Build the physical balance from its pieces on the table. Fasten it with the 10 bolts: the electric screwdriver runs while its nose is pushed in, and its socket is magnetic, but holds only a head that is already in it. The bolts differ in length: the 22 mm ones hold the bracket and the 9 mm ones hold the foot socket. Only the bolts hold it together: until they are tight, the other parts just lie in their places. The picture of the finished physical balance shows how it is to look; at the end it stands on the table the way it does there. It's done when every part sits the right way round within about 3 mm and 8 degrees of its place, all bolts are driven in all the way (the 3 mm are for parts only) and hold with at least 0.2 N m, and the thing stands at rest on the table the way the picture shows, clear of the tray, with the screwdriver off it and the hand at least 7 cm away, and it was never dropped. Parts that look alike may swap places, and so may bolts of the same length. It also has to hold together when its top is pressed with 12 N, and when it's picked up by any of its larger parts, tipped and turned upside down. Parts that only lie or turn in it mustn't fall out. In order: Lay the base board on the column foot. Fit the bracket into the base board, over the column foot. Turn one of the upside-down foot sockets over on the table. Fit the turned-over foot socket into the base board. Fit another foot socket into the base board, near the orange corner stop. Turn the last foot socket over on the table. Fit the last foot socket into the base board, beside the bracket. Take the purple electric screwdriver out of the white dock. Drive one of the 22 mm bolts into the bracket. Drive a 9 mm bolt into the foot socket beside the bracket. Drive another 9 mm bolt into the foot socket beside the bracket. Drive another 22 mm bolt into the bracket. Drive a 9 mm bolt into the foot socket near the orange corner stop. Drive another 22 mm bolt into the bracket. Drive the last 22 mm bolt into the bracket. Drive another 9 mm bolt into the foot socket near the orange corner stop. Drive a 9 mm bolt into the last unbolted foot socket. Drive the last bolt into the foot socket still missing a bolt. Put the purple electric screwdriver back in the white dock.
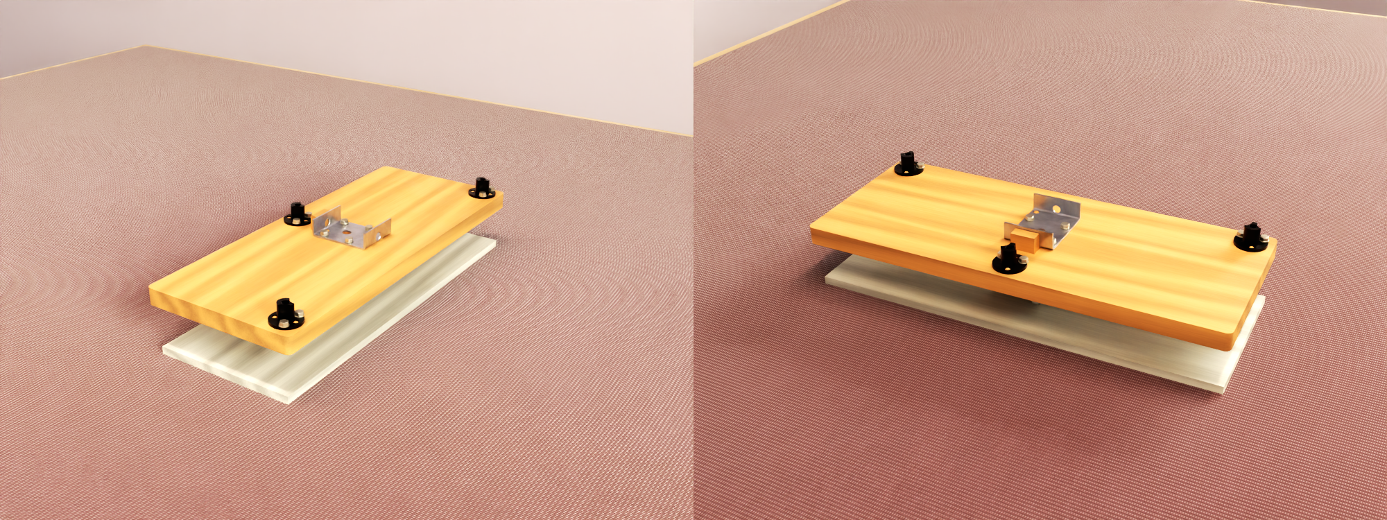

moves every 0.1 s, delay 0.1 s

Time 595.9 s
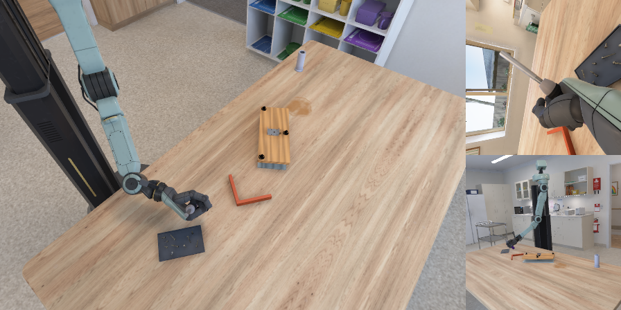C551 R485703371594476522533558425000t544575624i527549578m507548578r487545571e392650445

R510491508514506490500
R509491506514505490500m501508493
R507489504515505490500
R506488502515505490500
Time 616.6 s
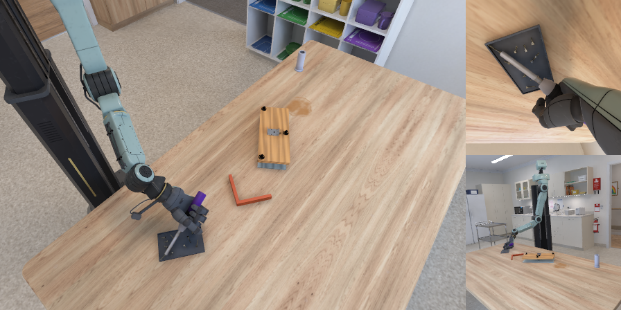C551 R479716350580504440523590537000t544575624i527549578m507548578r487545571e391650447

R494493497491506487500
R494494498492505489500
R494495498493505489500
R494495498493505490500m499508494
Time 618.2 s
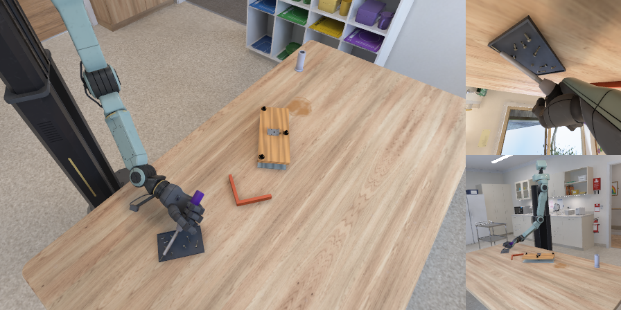C551 R472706348555458428563578502000t544575624i527549578m507548578r487545570e390651450

R505500501505494508500i500507492
R505501501505494509500
R505502501505495509500m500508494
R505502501506495509500
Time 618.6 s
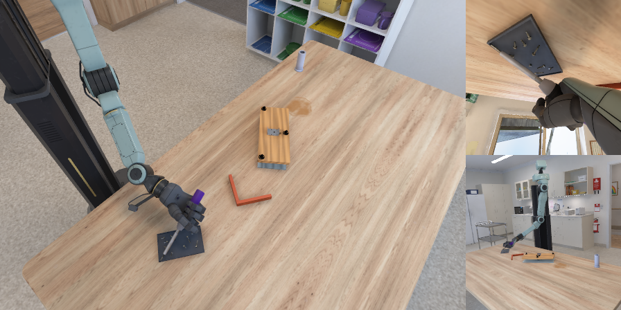C551 R474707349565469431553584512000t544575624i527549578m507548578r487545571e389652452

R504503501507494509500
R505505501507494510500
R505505501508494511500
R505506502509493512500m499508493
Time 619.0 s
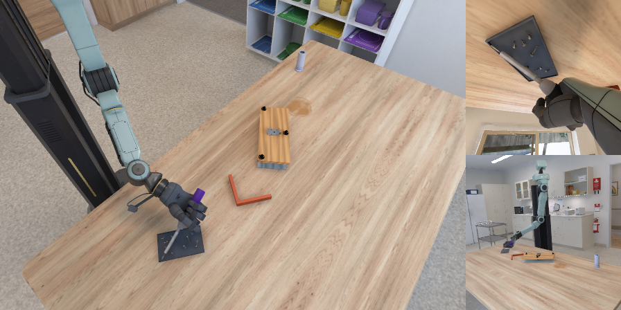C551 R477710350574485435539589524000t544575624i527549578m507548578r487545571e389651451

R504507502509492513500i501507492
R504507503510492513500
R504506503510492513500
R504506504510492514500
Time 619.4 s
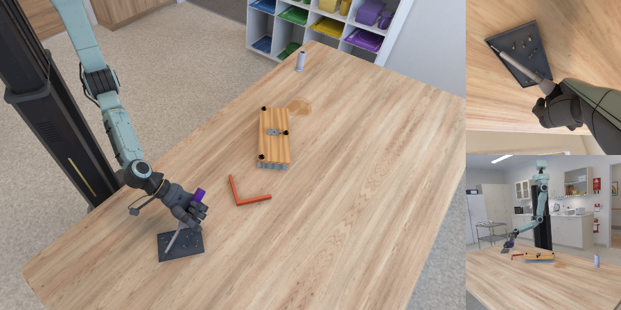C551 R479714351582508443519590540000t544575624i527549578m507548578r487545571e392650446

R504506505510492514500
R503506505510492514500r499507494
R502506505510491513500
R502506506510491513500
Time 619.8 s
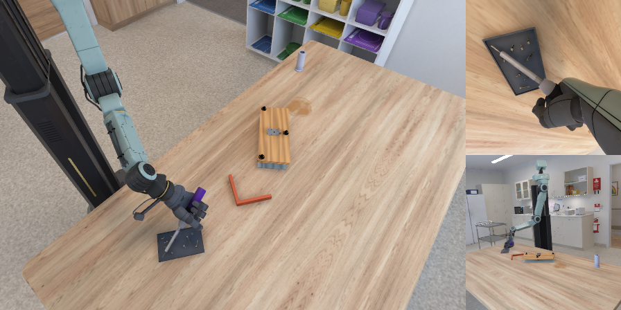C551 R480718354584531456496585552000t544575624i527549578m507548578r487545571e397647438

R502505506508493512500
R502502503505496507500m500508494
hold
R500499501501499501500
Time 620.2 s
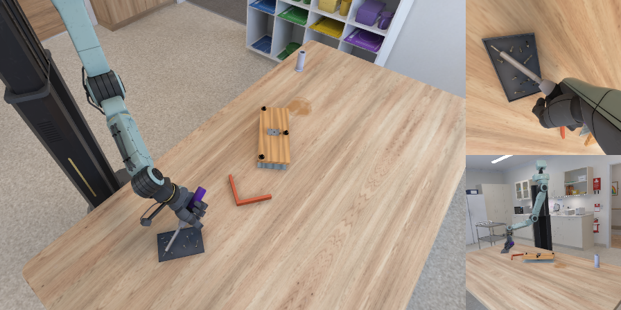C551 R481720356582546466481578559000t544575624i527549578m507548578r486545571e401645432

hold
hold
Rm501508493
hold
hold
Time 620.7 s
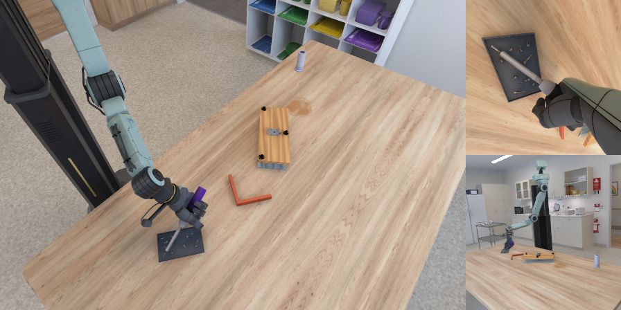C551 R481720356582546467480578559000t544575624i527549578m507548578r487545571e401644432

Rr500508494
hold
Ri501506491
Rm500508494
hold
Rm499508494
hold
hold
Ri501507492
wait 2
Rr499508495
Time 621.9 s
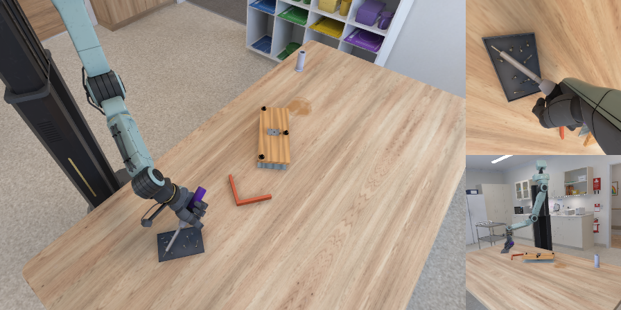C551 R481720356583546467480578559000t544575624i527549578m507548578r487545571e401644432

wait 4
Rr499507494
Rm500508493
hold
hold
hold
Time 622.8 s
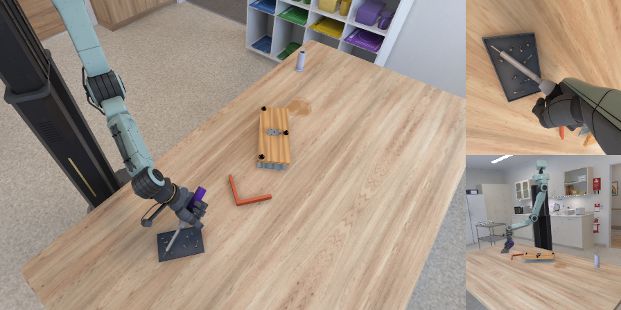C551 R481720356583546467480578559000t544575624i527549578m507548578r487545571e401644432

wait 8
Ri500507492
hold
hold
hold
R500499504499498501500
R502500516495493504500
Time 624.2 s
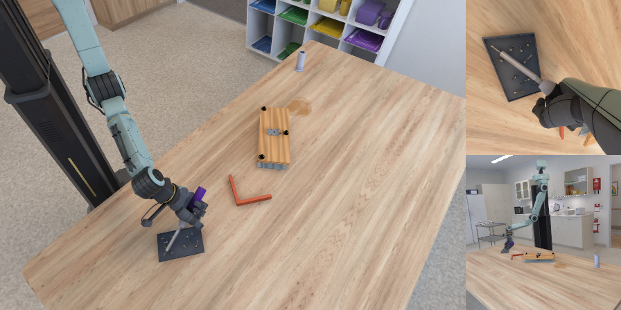C551 R481720357583546468479579558000t544575624i527549578m507548578r487545571e401645433

R503501528492489506500
R502501534491487506500m501508494
R501501534491486506500
R501502533490486506500i501507492
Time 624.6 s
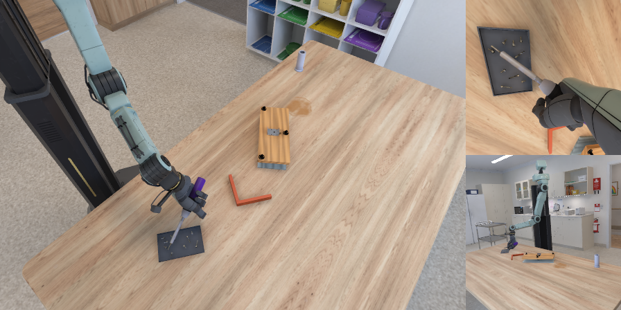C551 R481721371584549477463583542000t544575624i527549578m507548578r487545571e398649444

R500502532490485506500
R498503531491485506500
R496502530491485506500m500508493
R495501528491485506500
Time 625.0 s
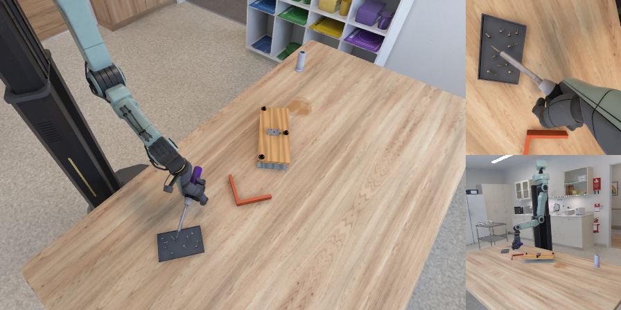C551 R480723385584554489449584518000t544575624i527549578m508548578r487545571e393651454

R495501525491485506500
R494501523491485506500
R492501522491485507500m499508494
R492501521491485507500
